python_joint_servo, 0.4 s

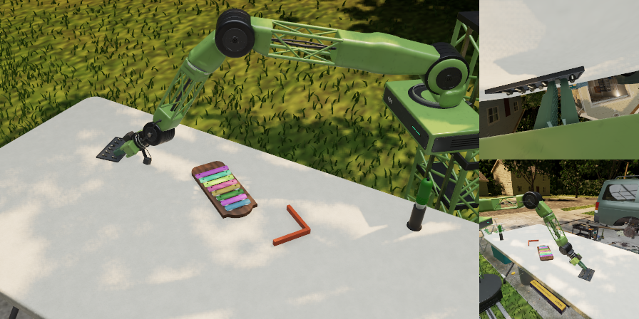R joints 10 77 73 -145 27 -21, 1174 -257 13, 72 -39 -57, 48 88 0, 8. Torso joints 791. Base. Camera 979 1360 1123, -14 -80 -59, -99 17 1
arm.servo_j([0.171, 1.338, 1.277, -2.537, 0.480, -0.360])
arm.gripper.move(0.008)
torso.move(0.791)
base.move(0.000, 0.000, 0.000)

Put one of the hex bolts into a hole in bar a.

arm.servo_j([0.168, 1.303, 1.313, -2.530, 0.472, -0.347])
arm.gripper.move(0.001)
